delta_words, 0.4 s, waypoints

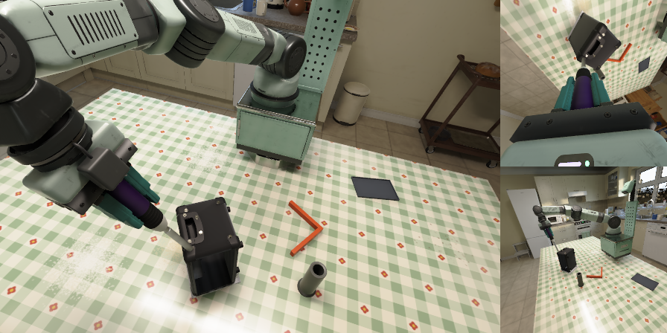R -130 298 207, 38 92 8, 37 -23 90, 30. Camera 651, 6 70 71, 100 -9 0

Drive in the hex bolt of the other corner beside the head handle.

R right 13 up 5 away 4 tipnear 1 tipleft 4 close 30
